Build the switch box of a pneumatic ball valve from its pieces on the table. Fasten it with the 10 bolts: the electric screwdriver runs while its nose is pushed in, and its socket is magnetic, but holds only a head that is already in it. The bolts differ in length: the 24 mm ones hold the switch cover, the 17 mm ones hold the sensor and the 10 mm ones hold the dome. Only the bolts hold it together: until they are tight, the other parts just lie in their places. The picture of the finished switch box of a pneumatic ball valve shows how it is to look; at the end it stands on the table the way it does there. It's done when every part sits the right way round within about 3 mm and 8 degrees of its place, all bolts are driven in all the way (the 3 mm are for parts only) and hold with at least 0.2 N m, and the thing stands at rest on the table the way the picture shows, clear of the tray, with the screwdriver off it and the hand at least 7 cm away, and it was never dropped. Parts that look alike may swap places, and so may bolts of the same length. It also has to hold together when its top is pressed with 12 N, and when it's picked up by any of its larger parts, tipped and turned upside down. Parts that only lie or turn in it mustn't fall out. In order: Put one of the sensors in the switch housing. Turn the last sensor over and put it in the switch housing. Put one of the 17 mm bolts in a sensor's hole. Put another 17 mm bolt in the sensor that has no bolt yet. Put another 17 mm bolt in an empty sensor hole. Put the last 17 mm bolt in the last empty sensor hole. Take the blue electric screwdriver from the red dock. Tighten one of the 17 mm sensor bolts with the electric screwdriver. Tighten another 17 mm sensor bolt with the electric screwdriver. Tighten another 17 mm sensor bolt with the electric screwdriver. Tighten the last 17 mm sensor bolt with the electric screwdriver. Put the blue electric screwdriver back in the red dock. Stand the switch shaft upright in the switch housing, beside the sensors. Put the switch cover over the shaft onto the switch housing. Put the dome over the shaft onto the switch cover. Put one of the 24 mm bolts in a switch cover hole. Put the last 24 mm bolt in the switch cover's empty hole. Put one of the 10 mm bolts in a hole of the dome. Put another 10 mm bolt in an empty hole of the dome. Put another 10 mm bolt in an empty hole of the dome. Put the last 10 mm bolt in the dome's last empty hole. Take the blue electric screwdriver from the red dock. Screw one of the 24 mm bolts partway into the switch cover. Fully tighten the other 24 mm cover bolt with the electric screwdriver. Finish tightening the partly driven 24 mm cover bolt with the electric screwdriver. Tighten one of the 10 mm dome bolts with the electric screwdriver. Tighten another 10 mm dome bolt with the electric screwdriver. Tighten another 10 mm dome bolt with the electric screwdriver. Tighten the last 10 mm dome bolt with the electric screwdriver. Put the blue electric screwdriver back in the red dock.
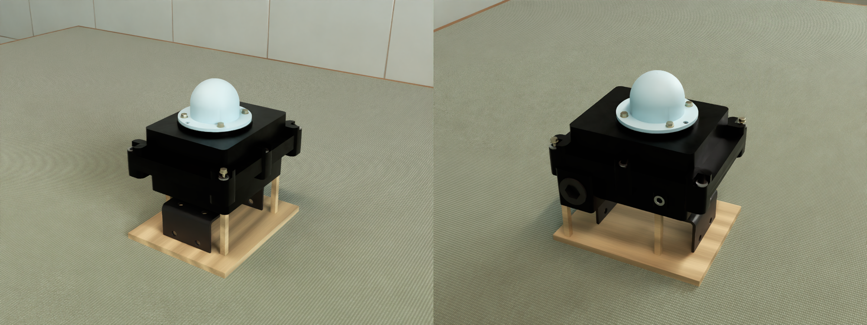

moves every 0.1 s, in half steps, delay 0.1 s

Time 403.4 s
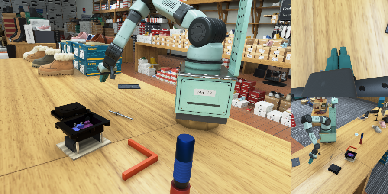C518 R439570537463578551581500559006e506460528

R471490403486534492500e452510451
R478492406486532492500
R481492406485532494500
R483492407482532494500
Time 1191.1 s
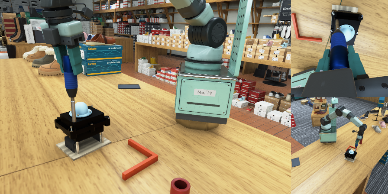C518 R451527390509598519410500543034e503440430

hold
hold
hold
hold
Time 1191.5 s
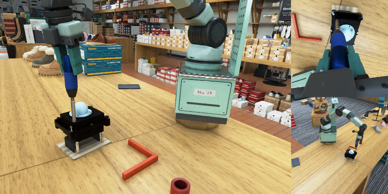C518 R451527390509598519410500543034e503440430

hold
hold
hold
hold
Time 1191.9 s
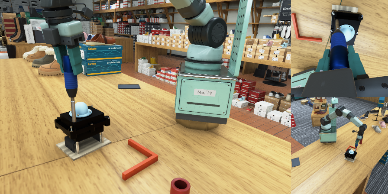C518 R451527390509598519410500543034e503440430

hold
hold
hold
hold
hold
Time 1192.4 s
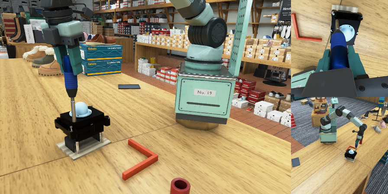C518 R451527390509598519410500543034e503440430

hold
hold
hold
hold
hold
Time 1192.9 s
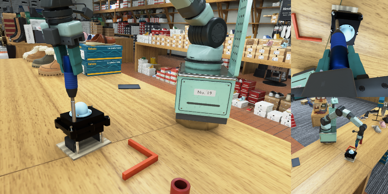C518 R451527390509598519410500543034e503440430

hold
hold
hold
hold
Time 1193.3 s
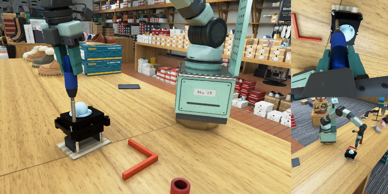C518 R451527390509598519410500543034e503440430

hold
hold
hold
hold
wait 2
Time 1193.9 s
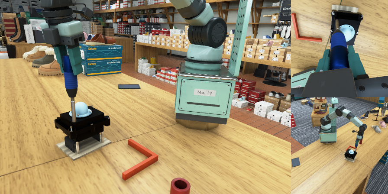C518 R451527390509598519410500543034e503440430

hold
hold
hold
hold
hold
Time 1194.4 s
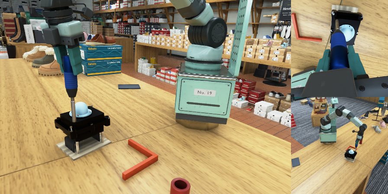C518 R451527390509598519410500543034e503440430

hold
R500498500
R500494500
R500486503
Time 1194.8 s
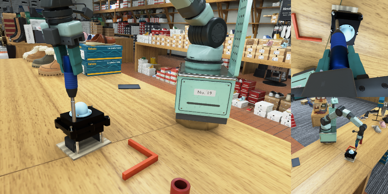C518 R451527390509598519410500543034e503440430

R499478504
R499476504
R498478506
R499484504501498498500
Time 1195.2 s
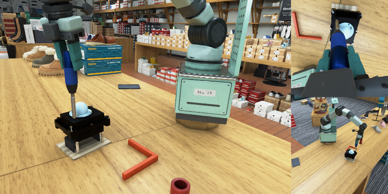C518 R452523391509598519410500543034e504438431

R498490499
R496496488
R495498477
R496498468
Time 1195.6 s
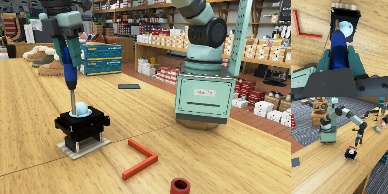C518 R451521390509598519409500542034e504439430

R496500465
R495506469
R496512475
R497516483
